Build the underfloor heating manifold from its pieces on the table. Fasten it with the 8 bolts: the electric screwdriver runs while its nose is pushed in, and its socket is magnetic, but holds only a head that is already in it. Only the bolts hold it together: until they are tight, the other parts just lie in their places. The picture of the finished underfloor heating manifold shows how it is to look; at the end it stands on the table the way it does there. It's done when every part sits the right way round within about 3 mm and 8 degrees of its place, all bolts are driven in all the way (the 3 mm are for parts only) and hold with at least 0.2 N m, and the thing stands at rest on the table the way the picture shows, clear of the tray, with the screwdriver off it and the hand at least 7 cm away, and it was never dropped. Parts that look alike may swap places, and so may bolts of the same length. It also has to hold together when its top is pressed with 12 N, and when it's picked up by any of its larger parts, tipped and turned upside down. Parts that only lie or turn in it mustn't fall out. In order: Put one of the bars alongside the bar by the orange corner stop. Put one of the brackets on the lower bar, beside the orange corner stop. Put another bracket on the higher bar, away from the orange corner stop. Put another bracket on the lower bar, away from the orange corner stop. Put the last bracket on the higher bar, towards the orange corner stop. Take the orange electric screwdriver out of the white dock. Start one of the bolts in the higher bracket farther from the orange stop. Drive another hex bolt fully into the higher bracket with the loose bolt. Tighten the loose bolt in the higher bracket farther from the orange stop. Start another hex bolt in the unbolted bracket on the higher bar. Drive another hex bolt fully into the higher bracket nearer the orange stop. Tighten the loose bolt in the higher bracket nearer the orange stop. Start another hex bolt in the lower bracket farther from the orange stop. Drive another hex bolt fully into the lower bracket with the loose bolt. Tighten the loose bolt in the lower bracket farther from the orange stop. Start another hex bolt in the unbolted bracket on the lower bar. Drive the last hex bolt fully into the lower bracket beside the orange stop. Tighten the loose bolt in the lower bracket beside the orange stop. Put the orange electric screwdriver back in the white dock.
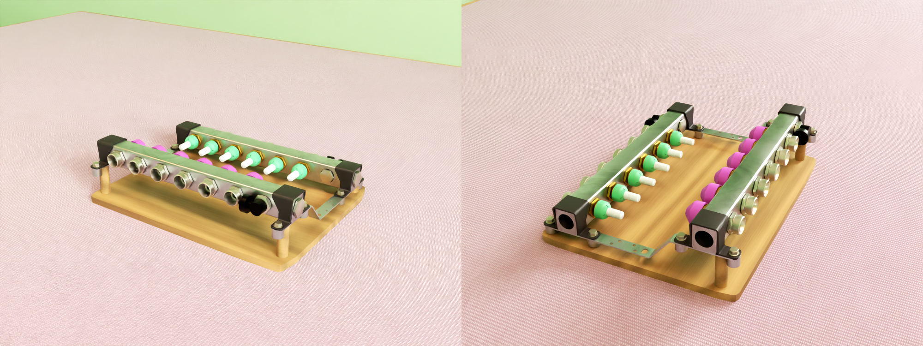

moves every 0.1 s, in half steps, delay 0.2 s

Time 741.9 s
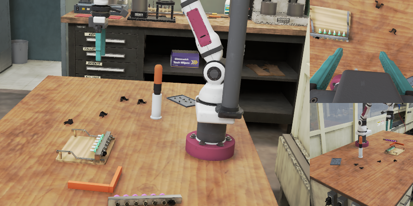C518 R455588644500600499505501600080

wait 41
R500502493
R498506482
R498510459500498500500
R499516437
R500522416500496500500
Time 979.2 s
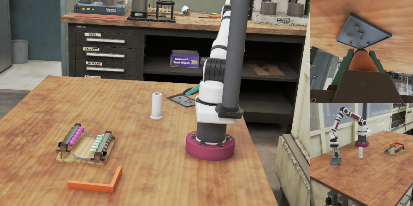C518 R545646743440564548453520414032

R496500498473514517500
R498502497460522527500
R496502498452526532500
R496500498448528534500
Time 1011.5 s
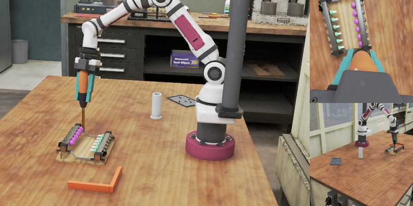C518 R442623626491596473407501536032

hold
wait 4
R499500498
R500498500
R500498500
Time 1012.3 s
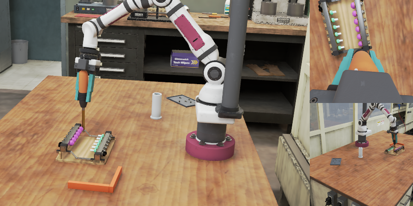C518 R442623626491596473407501536032

R500500500
R499498498501496502500
R499496498501492502500
R500494500500490500500
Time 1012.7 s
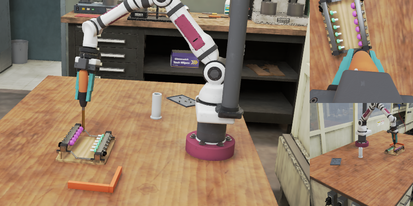C518 R442622626491596474406501535032

R498492501
R498492501498500501500
R500494500498504501500
R500496500500504500500
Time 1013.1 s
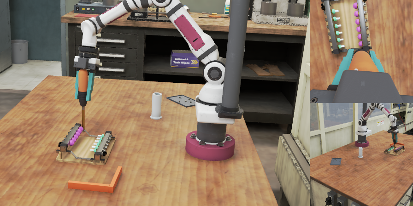C518 R441621626492596473405501531032

R500496500500504500500
hold
hold
hold
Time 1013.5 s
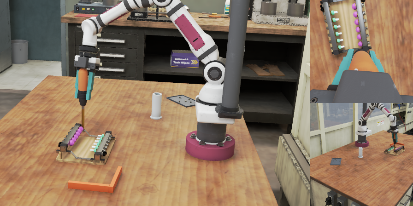C518 R441621626491596473406501534032

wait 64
R500496500
R500490500
R501482502
R501472506500502500500
R503466517500506500500
R509466534500512500500
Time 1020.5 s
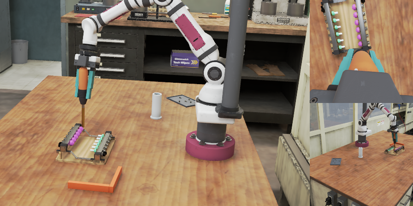C518 R442619626491596473406501534032

R518472557500518500500
R527482579500524500500
R535488596502530499500
R540492600502532499500
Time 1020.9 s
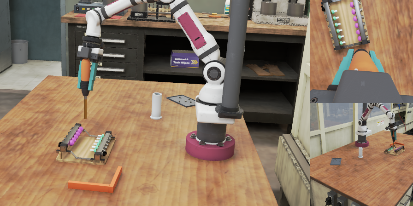C518 R444613635488596474410501543032

R543494598502532499500
R546496598502532499500
R552500600501532497500
R552502600501534497500
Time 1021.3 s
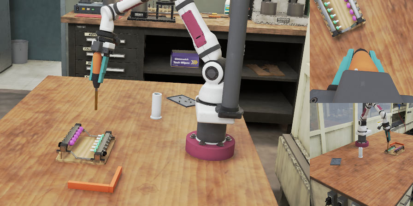C518 R452611655482596477421500562032

R552504600502532499500
R555506598502532499500
R558508596502532499500
R562506593502532499500
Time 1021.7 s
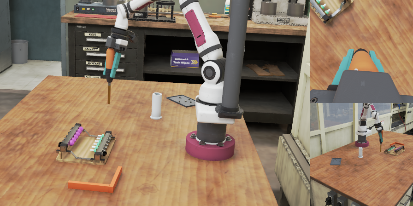C518 R463612675478596481438501578032

R566506593502532499500
R570506591502530499500
R572508587502530499500
R574508583502530499500
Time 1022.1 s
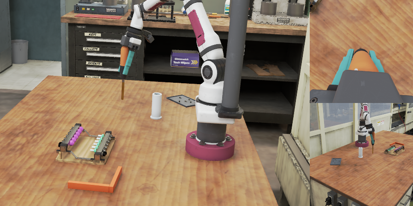C518 R475613694474596486457501590032

R578508581501532497500
R580508580501532497500
R582510581502530499500
R583514578502530499500
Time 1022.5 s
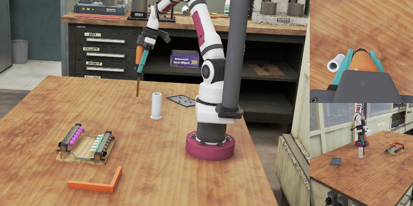C518 R491615711472596492477502597032

R585516574502532499500
R586518572502532499500
R587518566502530499500
R591518561502530499500
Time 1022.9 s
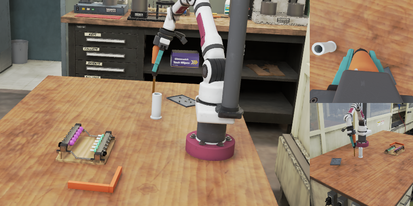C518 R508618727471596498499502600032

R595518559502530499500
R597518558502530499500
R594520555501530497500
R583520548501526497500
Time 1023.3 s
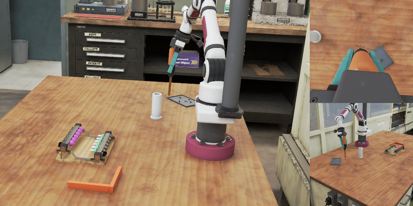C518 R526621739471596504520502598032

R567520536502522499500
R548514525502516499500
R530508514502510499500
hold
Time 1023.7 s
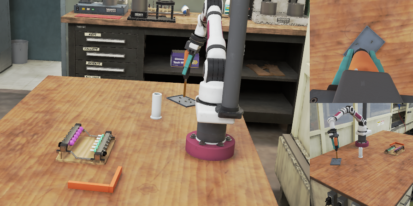C518 R542625748473596509536501593032

hold
hold
hold
hold
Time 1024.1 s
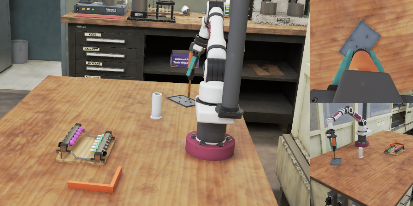C518 R544626749474596510539501592032

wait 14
R501500502
R503502505
R506504510
R508504516
R505508516
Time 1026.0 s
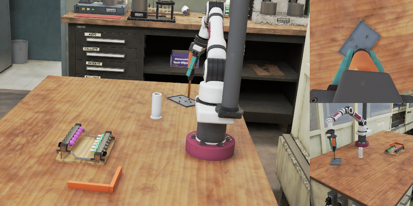C518 R545627750474596510539501592032

R505508511
R503508505
R502504503500502500500
R497504507500510500500
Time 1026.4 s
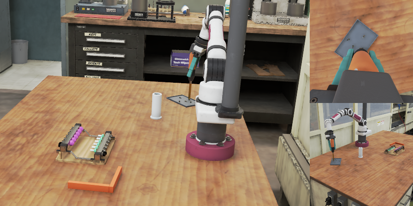C518 R546629753474596510539501592032

R493500511500520500500
R490500518500532500500
R487500524500542500500
R482498528500550500500
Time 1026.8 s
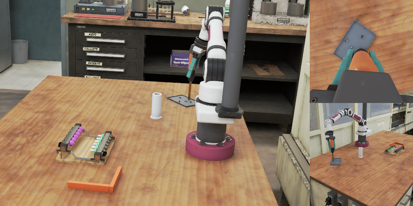C518 R545629755475596513548501588032

R481498530503552501500
R481500530503552501500
R483500529500550500500
R482500528500550500500
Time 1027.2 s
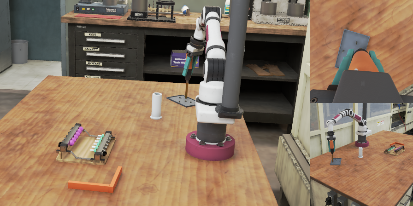C518 R542629760481596521575501566032

R484500528503548501500
R487500524503538501500
R492500517501526502500
R494500509500514500500
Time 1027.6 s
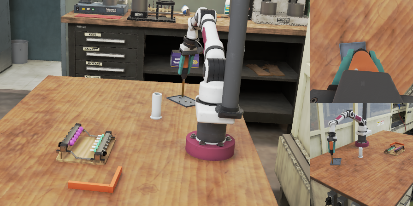C518 R538629766489596526593500537032

hold
hold
hold
hold
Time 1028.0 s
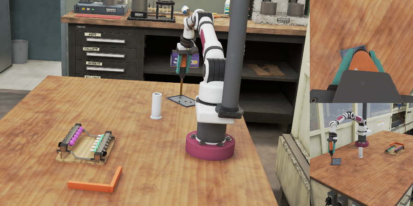C518 R537629768492596527596500528032

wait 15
R501500502
R501500506
R502500511
R503500512502498499500
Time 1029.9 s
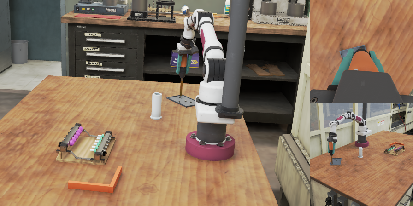C518 R537629768491596526596501528032

R502500511503492501500
R500500507501480502500
R500500504500468500500
R499498503502468499500
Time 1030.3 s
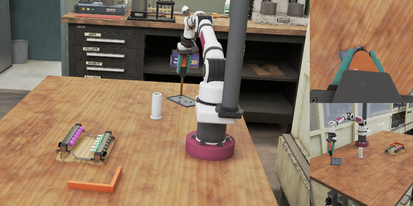C518 R538629770490596526595501532032

R499496503503478501500
R499490503502486499500
R500484500501492494500
R504480495503486486500
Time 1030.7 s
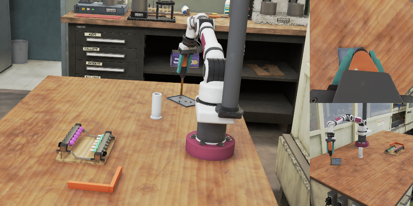C518 R538629770486596524587501550032

R508478490505476474500
R509480485505466462500
R509484480503458456500
R507490477502452454500
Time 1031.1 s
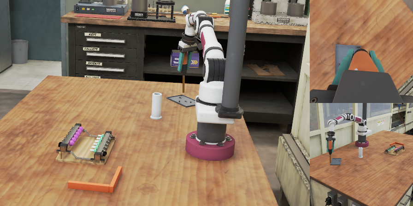C518 R539625769495597525579488561032

R506492475500452453500
R504496476500450453500
R500498477496448455500
R494502478494448456500
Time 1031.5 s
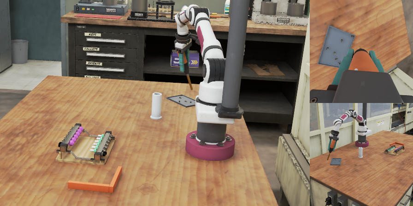C518 R541624764517594529547466581032

R491504477494448459500
R486504478492446460500
R484506477490444461500
R481510477491444463500
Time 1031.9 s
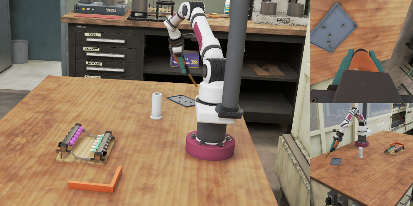C518 R540625760533587536502461592032

R479516473490446464500
R475520471486446466500
R470528469484444466500
R470532467483446468500
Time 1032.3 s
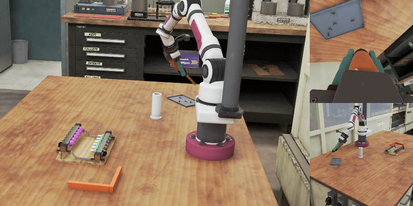C518 R536627755539580545456472586032

R470538462482448471500
R474534465484456477500
R483524473488470484500
R491512485493484493500
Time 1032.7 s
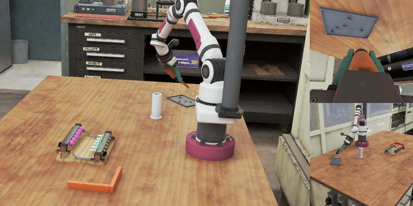C518 R530634748538577551423495564032

hold
R499500498
R500500500500500500500
hold
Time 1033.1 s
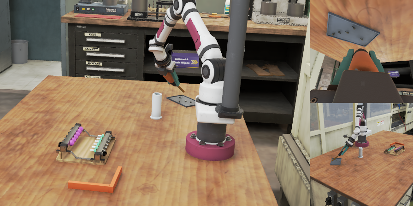C518 R528637745536577552417502555032

hold
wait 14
R500500500502500499500
R498502501
R494508501503500498500
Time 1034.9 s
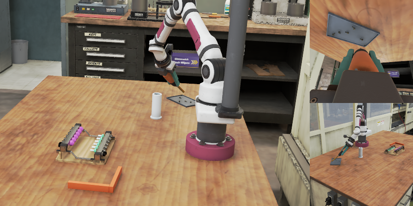C518 R528637745536577552417502555032

R489514505507500496500
R487520506509500495500
R486522504507498496500
R486520504507498496500
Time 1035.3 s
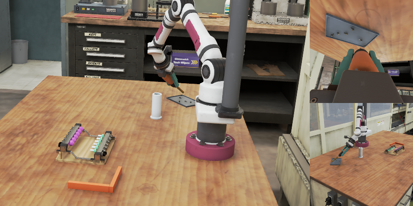C518 R527639746538574555417502556032

R489520505509500495500
R490518504509500495500
R495514503507500496500
R499510503505500497500
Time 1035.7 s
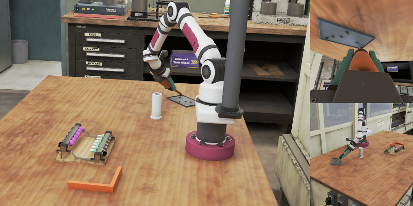C518 R524644747541570559417502556032

R502508503505500497500
R502506503506500501500
R502504503507502507500
R500502504511508519500
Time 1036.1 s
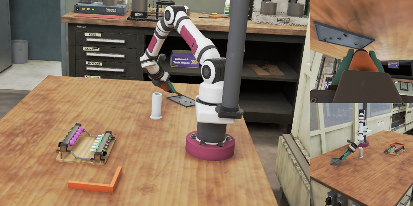C518 R525646748544566561417502556032

R500500504521516534500
R499500503528522546500
R498500504531526551500
R499498506531528551500
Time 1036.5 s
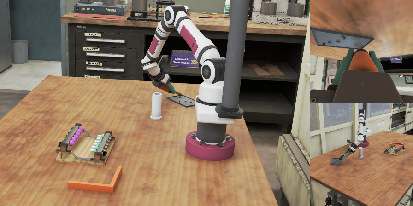C518 R525646748538565566424482562032

R499498506532528553500
R500498504534528552500
R500498504533528550500
R500498504527524544500
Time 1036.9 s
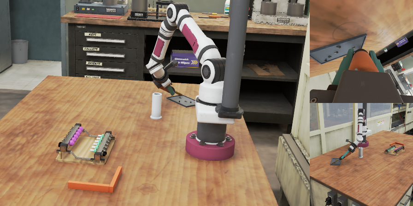C518 R524646748529561574451443566032

R499500503519518531500
hold
R501500502495496496500
R503502501485486479500
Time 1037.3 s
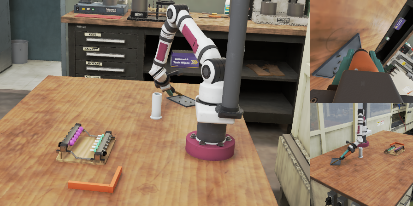C518 R524646749526554580478423560032

R503502501475478464500
R503502501467474454500
R504502500465472451500
R504504500467470450500
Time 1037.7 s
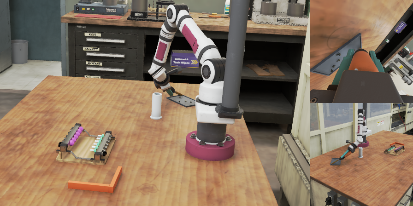C518 R524646749528559576458436565032

R504504500466470448500
R504502500465472451500
R504502500467472454500
R504502500474476462500
